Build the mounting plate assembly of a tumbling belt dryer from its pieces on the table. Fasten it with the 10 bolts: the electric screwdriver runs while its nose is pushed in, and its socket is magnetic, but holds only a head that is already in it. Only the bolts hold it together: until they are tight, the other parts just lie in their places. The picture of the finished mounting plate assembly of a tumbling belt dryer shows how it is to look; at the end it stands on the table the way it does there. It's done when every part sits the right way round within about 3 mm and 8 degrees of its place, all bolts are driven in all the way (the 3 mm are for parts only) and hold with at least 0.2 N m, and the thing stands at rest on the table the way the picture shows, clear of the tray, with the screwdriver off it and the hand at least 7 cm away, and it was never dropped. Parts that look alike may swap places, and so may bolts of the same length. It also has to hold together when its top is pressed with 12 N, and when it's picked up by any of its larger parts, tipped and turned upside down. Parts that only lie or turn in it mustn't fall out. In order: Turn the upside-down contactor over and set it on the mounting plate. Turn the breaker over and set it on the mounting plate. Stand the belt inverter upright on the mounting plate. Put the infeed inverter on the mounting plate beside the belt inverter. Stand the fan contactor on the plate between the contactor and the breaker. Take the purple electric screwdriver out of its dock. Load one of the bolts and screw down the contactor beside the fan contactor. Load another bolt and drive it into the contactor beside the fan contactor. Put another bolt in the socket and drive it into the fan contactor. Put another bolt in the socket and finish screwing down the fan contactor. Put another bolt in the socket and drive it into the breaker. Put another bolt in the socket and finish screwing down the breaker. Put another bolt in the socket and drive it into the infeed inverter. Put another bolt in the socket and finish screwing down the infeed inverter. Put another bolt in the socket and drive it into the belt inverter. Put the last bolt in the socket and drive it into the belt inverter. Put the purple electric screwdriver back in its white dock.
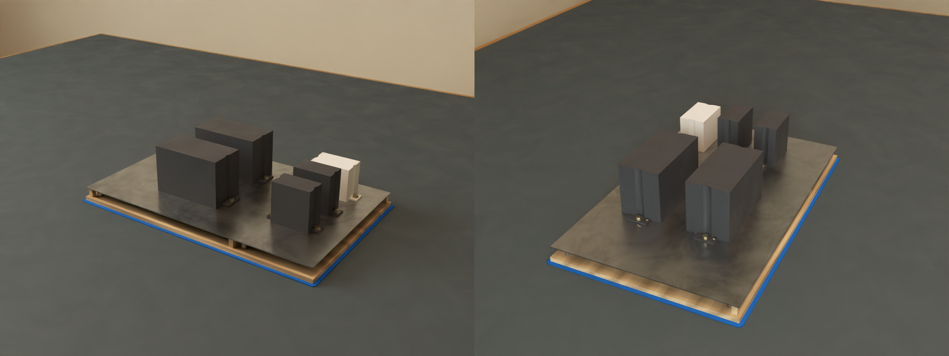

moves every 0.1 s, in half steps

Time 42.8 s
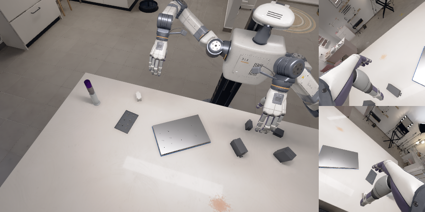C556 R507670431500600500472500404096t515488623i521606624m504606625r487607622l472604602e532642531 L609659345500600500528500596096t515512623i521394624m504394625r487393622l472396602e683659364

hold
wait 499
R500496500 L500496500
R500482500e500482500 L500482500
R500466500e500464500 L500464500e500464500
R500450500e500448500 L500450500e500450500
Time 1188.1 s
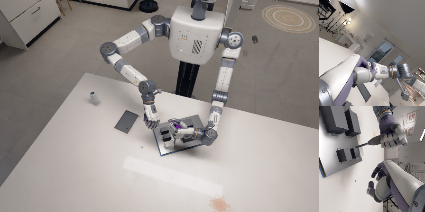C556 R491718364460585466568503427004t518534606i518561608m507544574r490540566l479539559e435669455 L518698364431497573570523567000t537435602i520464570m505466571r491471569l479472568e601723418

hold
hold
hold
hold
Lt497495497m500492485
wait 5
L500504498e506500498
L500502498l498488478
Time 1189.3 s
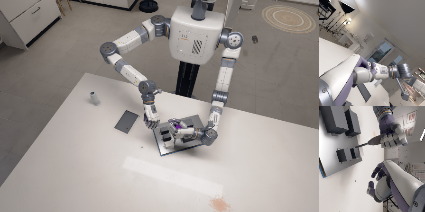C556 R491718364460585466568503427004t518534606i518561608m507544574r490540566l479539559e435669455 L518698364431497573570523567000t536435602i520464570m505466571r491471569l479472568e601722418

L500498498e512496494
L500492498
L500488498e516494492
L502482498e518494488
L504470502e526488484
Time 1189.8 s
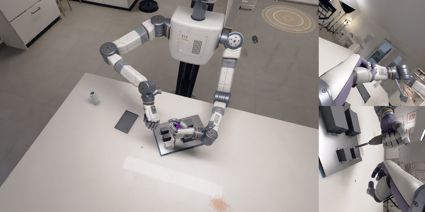C556 R490719364460585466568503427004t518534606i518561608m507544574r490540566l479539559e435669455 L518696363431495573570522568000t536435602i520464570m505466571r491471569l479473568e604721416

L506460504l498487478e532484480
L506446502t498496497e530480478
L508436502
L508432508
L510436524
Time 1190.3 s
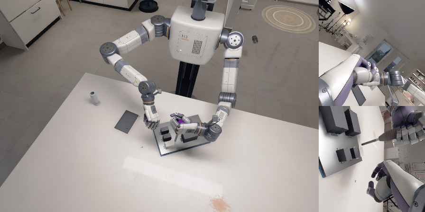C556 R491719364460585466568503427004t518534606i518561608m507544574r490540566l479539559e435669455 L519682364431495573570522568000t536434601i520464570m505466571r491471569l479473568e610718412

L515444542500500496500l499487478
L523458558500500494500
L527470566500500494500e554512517
L523478562t497497499r498487481
L517484548500502496500
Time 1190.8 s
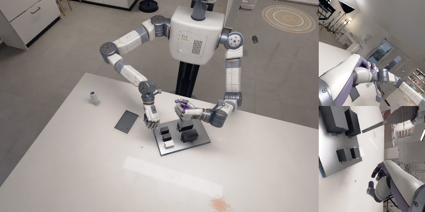C556 R491719364460585466568503427004t518534606i518561608m507544574r490540566l479539559e435670455 L525672377431497572570520568000t536434601i520464570m505466571r491471569l479472568e621720415

L512490532
L506496514
hold
hold
hold
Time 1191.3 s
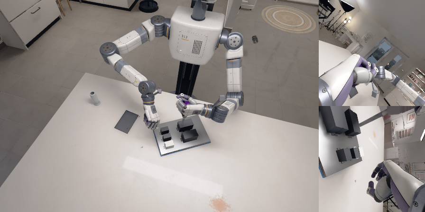C556 R491719364460585466568503427004t518534606i518561608m507544574r490540566l479539559e435669455 L526671381431497573571519568000t536435602i520464570m505466571r491471569l479472568e624720416

L500498500498500498500
Li502493486r499487481
Lt498496498
R498502500500502500500
R492506504500506496500
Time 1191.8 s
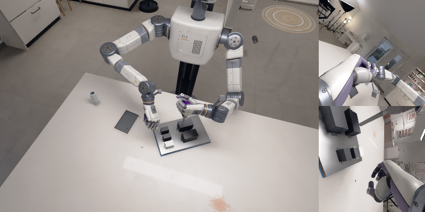C556 R490719364460585467567503426004t518534606i518561608m507544574r490540566l479539559e435670455 L526671381431498573571518568000t536435602i520464570m505466571r491471569l479472568e624720416

R482512506502512492500 Lm501492485
R468522512502522486500
R454530515502532480500
R444540519502540474500 Lm500492485
R438542521502544472500e479522544
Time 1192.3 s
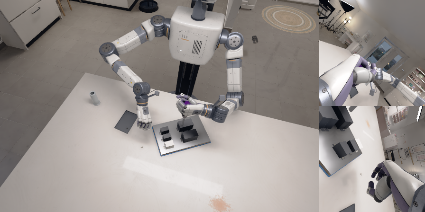C556 R480726368468592478546495412004t518534606i518561608m507544574r490540566l479539559e432674462 L526671381431498573571518568000t536435602i520464570m506466571r491471569l479472568e624720416

R434544523504546470500
R434544525504546470500 Ll498487478
R432548525504546470500
R432548525502546472500
R434546525502544472500
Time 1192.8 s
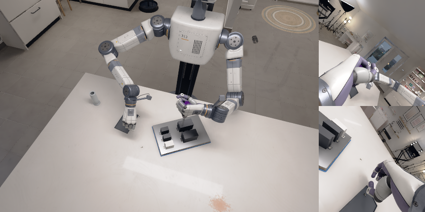C556 R464738375487599490505491401004t518534606i518561608m507544574r490540566l479539559e427680473 L526671381431498573571518568000t536435602i520464570m506466571r491471569l479473568e624720416

R442544523502540474500 Li501493485m499492485
R454540517502530480500
R468534512502522486500
R482524506502514492500 Lr498487481
R492514504
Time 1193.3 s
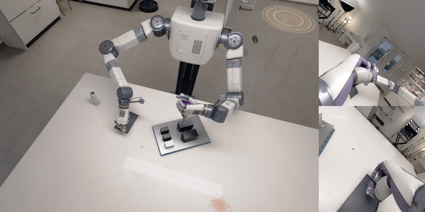C556 R455747378499600494483494402004t518534606i518561608m507544574r490540566l479539559e426684480 L526671381431498573571518568000t536435602i520464570m505466571r491471569l479473568e624720416

hold
R500500500
Lm500492485
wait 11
Lt498495498
hold
hold
R500504500
R500510502 Lt498495497
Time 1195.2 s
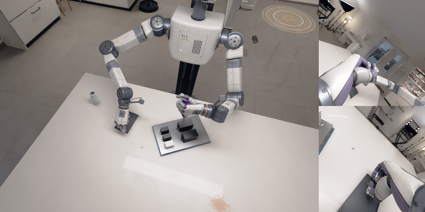C556 R455748378499600494483494402004t518534606i518561608m507544574r490540566l479539559e426684480 L526671381431498573571518568000t537435602i520464570m505466571r491471569l479473568e624720416

R500516502
R500522502e502502498
R500522500
R500520500
R502514500
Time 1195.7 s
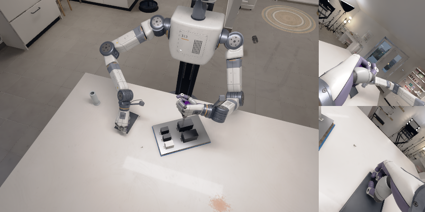C556 R455753378499600494483494402004t518534606i518561608m507544574r490540566l479539559e427685479 L526671381431498573571518568000t537435602i520464570m505466571r491471569l479473568e624720416

hold
R500500500 Lm501492485l499487478
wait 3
Lt497495496m500492485
hold
R500502500
hold
R500502500 Lt498496498
R500502500 Lr499487481
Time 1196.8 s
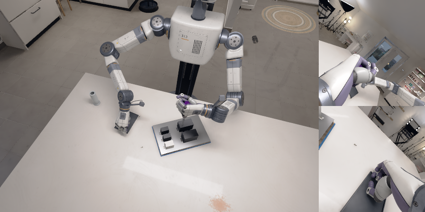C556 R455754378499600494483494402004t518534606i518561608m507544574r490540566l479539559e427686479 L526671381431498573571518568000t536434601i520464570m506466571r491471569l479472568e624720416

hold
R500502500 Lm499492485l498487478
R500502500 Lt497496498
R500504500
Lt497497499
